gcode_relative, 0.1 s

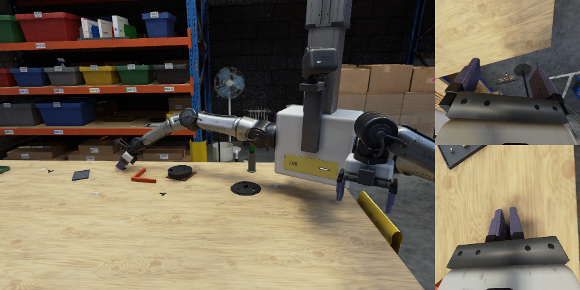R 261 -980 22, 39 -58 -72, -83 -56 0, 12. L 449 224 247, 0 0 -100, 0 100 0, 94. Base. Camera 1131 265 583, -79 -53 -31, -55 83 -3

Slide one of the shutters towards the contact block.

T1 G91 G1 X-4.9 Y7.4 Z-0.4 A2.6 B1.9 C2.2 S12.1
